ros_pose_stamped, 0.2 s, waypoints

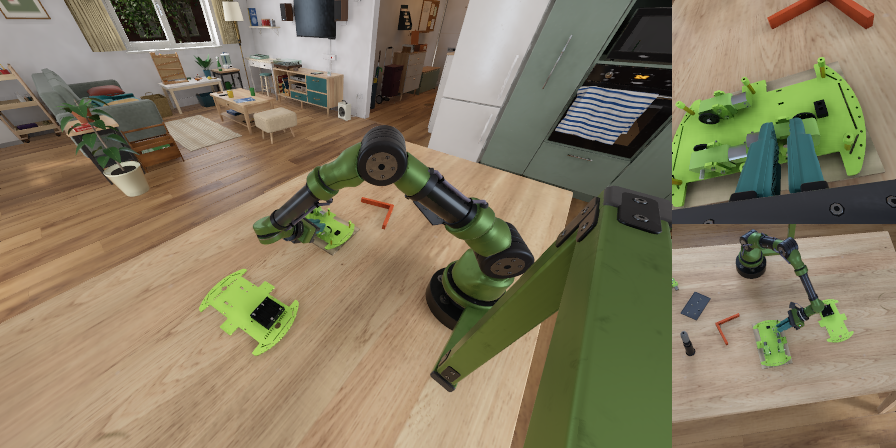R 436 89 65, 12 -81 -57, -99 -5 -13, 13. Camera 37 439 553, 50 -54 -67, -73 -68 0
pose: {position: {x: 0.4360, y: 0.0888, z: 0.0648}, orientation: {x: 0.621, y: -0.631, z: 0.374, w: 0.275}}
gripper: {position: 0.0132}

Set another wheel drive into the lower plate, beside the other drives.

pose: {position: {x: 0.4407, y: 0.0903, z: 0.0583}, orientation: {x: 0.618, y: -0.634, z: 0.373, w: 0.276}}
gripper: {position: 0.0002}
